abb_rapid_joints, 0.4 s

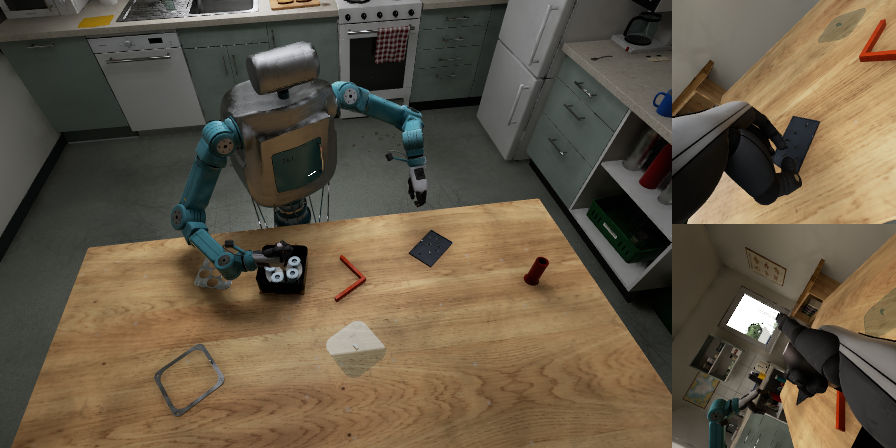R joints 12 40 -7 100 139 -54 13, 452 -185 984, -24 93 29, 96 27 -8, 0, tips 67 95 79, 21 30 69, 5 32 60. L joints 32 58 -19 125 52 -78 26, 478 289 900, 0 0 -100, -96 26 0, 6, tips 18 -32 107, 18 -62 108, 7 -44 74. Torso joints 252. Base. Camera 1187 -458 1902, -58 34 -75, 53 85 -3
T_ROB_R: MoveAbsJ [12.2,39.9,-7.4,100.2,139.2,-54.2,13.3], vmax, fine, tool0;
T_ROB_R: g_MoveTo 0.0;
T_ROB_R: Set_thumb [66.5,95.0,79.2];
T_ROB_R: Set_index [21.3,30.4,69.2];
T_ROB_R: Set_middle [4.8,31.5,59.6];
T_ROB_L: MoveAbsJ [32.1,57.7,-19.4,125.3,51.8,-78.2,26.1], vmax, fine, tool0;
T_ROB_L: g_MoveTo 5.7;
T_ROB_L: Set_thumb [17.6,-32.1,106.6];
T_ROB_L: Set_index [18.1,-61.7,107.9];
T_ROB_L: Set_middle [6.5,-43.8,74.3];
Set_torso [252.4];
Set_base [0.0,0.0,0.0];

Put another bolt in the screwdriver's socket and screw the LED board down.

T_ROB_R: MoveAbsJ [12.2,39.2,-7.6,99.6,139.3,-54.4,13.0], vmax, fine, tool0;
T_ROB_R: Set_thumb [64.8,95.7,79.7];
T_ROB_R: Set_index [21.2,31.7,65.3];
T_ROB_R: Set_middle [4.8,34.6,57.4];
T_ROB_L: MoveAbsJ [32.3,57.7,-19.4,125.2,51.8,-78.3,26.1], vmax, fine, tool0;
T_ROB_L: g_MoveTo 5.3;
T_ROB_L: Set_thumb [17.7,-32.2,106.9];
T_ROB_L: Set_index [18.1,-61.7,107.8];
T_ROB_L: Set_middle [6.5,-43.9,74.4];
Set_base [0.0,0.2,0.0];
